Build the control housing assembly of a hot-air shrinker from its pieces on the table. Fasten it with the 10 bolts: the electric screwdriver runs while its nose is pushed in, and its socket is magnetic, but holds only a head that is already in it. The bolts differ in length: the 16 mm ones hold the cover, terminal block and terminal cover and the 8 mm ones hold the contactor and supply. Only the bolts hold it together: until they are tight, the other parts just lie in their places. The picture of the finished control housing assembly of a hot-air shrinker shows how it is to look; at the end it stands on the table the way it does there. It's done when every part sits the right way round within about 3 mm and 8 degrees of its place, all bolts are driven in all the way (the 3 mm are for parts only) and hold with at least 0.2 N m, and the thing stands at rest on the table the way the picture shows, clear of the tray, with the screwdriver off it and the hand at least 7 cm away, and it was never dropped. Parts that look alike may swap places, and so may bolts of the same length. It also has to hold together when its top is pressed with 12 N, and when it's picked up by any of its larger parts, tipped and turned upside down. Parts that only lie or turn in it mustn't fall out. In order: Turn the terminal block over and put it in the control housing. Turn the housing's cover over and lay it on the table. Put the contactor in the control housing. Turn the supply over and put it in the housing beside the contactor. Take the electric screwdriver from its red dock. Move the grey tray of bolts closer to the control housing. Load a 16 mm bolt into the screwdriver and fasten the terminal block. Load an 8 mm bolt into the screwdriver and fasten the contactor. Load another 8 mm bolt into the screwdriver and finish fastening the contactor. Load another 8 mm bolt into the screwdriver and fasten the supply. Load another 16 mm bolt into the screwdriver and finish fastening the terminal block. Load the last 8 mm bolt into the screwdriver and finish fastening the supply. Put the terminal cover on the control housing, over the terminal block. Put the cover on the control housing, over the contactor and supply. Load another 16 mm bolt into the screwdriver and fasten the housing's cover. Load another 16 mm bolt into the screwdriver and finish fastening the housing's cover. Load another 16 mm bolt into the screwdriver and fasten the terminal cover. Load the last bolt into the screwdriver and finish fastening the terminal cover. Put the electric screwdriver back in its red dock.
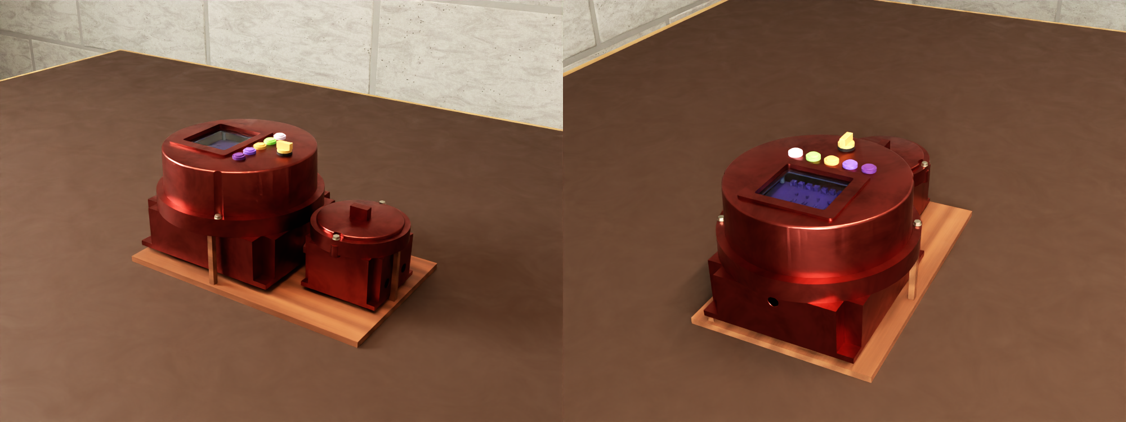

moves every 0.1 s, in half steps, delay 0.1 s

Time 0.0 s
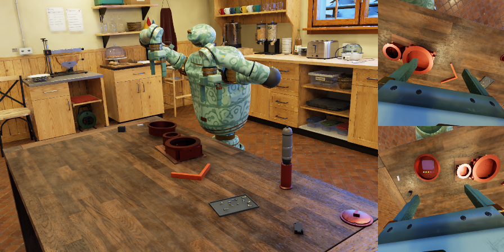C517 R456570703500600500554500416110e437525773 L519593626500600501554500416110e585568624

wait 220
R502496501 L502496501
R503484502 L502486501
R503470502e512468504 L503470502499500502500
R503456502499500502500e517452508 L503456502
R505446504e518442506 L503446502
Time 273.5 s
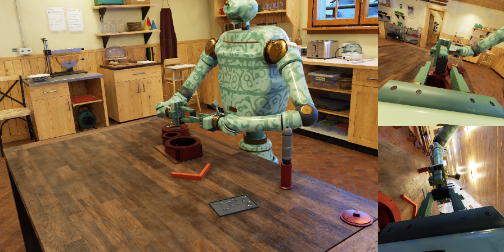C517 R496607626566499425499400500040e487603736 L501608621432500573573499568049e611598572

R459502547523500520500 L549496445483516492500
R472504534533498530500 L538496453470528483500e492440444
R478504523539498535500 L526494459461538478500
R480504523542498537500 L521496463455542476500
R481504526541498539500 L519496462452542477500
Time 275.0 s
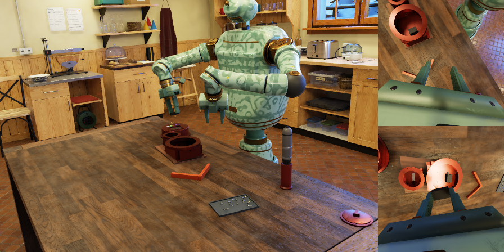C517 R475608651513598485565481427040e459556729 L520604584506594535596503473049e587561551

R488494516523500520500 L507484455454538515500
R497498508513498510500 L504486465464530511500
R500498503 L501492478477520508500
R500500500500500500500 L500496490489510504500
hold
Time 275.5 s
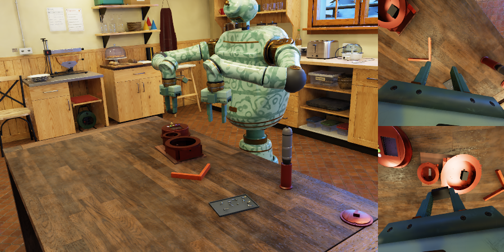C517 R472608653499600500567501426040e458552725 L521601575501600502585500447049e588558550

hold
R502498501
hold
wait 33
R501502498500494500500
R504508495500486500500
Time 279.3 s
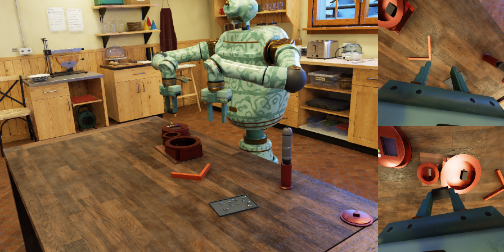C517 R472608653500600500568500427040e458552725 L521601575501600501585500447049e588558550

R507516490500472500500e506526489
R512524487500456500500
R516536482500438500500
R520544477500426500500
R520546473500420500500
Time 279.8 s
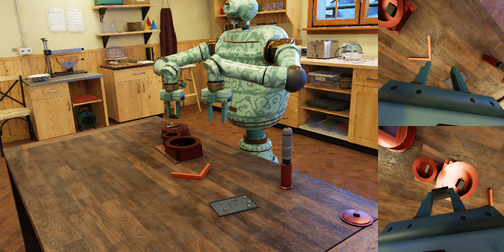C517 R476616649500600501594500466040e460561720 L521601575501600501585500447049e588558550

R520546473499418502500
R518546476497420500500
R517546478498426499500e522552481
R513542482500442500500
R511538488499460502500
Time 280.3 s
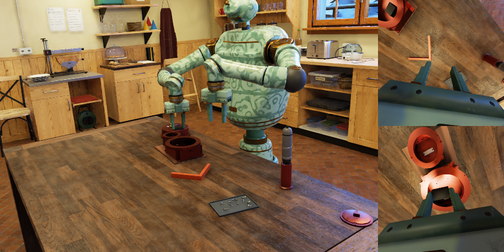C517 R481629643501600501594499534040e466574713 L521601575501600501585500447049e588558550

R506528495499480502500
R504522498
R500516500
R499512502
R500508503
